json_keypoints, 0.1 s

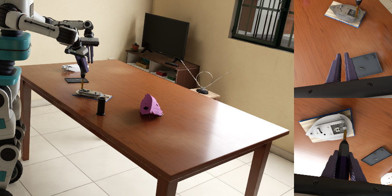R 458 36 153, 33 32 -89, -69 73 0, 29. L 509 277 149, 8 -51 -85, -99 -15 0, 11. Base. Camera 335 -2084 726, 24 92 -32, 97 -21 12
{"right": {"points": [418.7, -2.2, 259.9, 475.1, 18.0, 153.1, 441.5, 53.6, 153.3]}, "left": {"points": [499.7, 338.8, 251.8, 493.9, 274.7, 149.4, 524.2, 279.2, 149.4]}, "base": [0.0, 0.0, 0.000]}

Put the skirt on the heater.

{"right": {"points": [417.4, -1.1, 283.7, 470.8, 22.7, 177.1, 444.0, 51.1, 177.2]}, "left": {"points": [498.9, 338.7, 252.8, 493.1, 274.7, 150.3, 523.4, 279.2, 150.4]}, "base": [-0.1, -0.1, 0.000]}
